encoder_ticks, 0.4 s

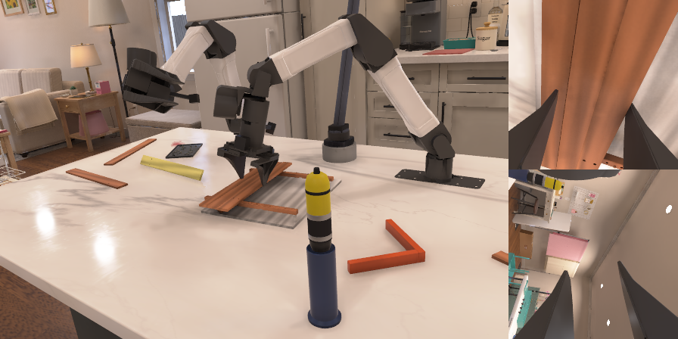R joints -1 14 112 -53 21 77, 475 -136 280, 36 93 10, -48 9 87, 43. L joints 47 33 78 54 92 55, 347 -52 50, 20 -17 -97, -12 97 -19, 61. Camera 1110 585 411, -73 -60 -32, -61 79 -10
2032,2211,3326,1442,2283,2919,43,2582,2428,2931,2665,3093,2669,61

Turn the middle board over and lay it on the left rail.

2032,2211,3326,1442,2283,2919,43,2583,2417,2925,2690,3093,2669,61
